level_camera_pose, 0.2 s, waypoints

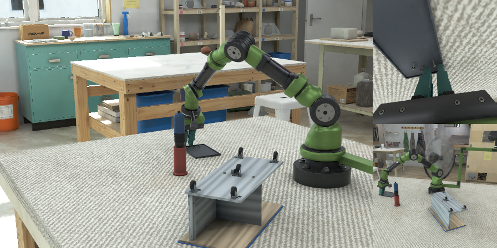R -6 517 1884, -11 94 33, -95 0 -32, 15. Camera 540, 0 23 97, 100 2 0
R499629721489594533405500468015

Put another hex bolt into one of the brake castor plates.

R499629721488594532406499467011
